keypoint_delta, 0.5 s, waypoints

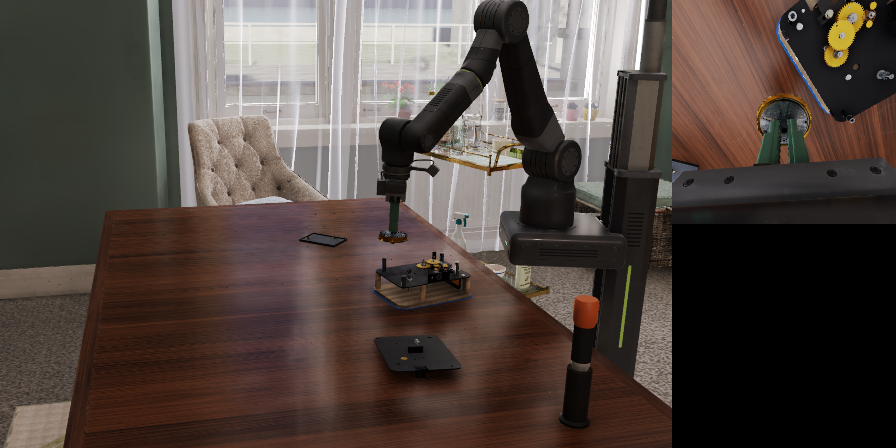R 145 510 1781, -3 100 0, -7 -1 -100, 8. Base. Camera 1403, 0 27 96, 100 -1 0

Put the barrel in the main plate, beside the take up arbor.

R526506391510498501507500517
